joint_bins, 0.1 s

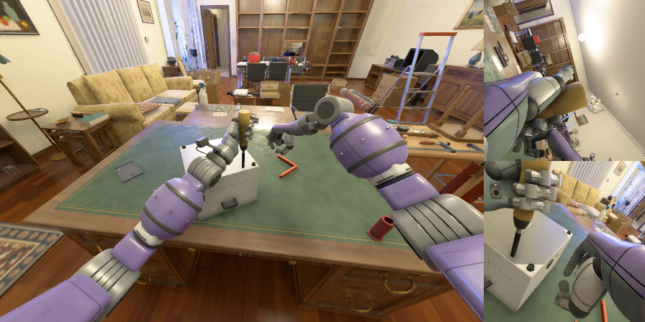R joints 90 20 -42 70 67 -71 -9, 655 -44 248, -1 21 -98, 74 66 13, 2, tips 18 35 107, 18 59 108, 7 43 74, -10 40 66. L joints 57 20 -30 98 16 -9 121, 632 14 368, 32 -88 35, -94 -33 2, 0, tips 66 -96 79, 21 -31 79, 5 -27 63, -11 -27 55. Torso joints 432. Base. Head 7 38. Camera 172 11 568, 79 10 -61, 13 -99 0

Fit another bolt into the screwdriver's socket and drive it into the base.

128 128 128 128 128 128 128 4 128 128 128 128 128 128 128 128 128 128 128 128 128 128 128 128 128 128 128 0 128 128 128 128 128 128 128 128 128 128 128 128 128 128 128 128 128 128
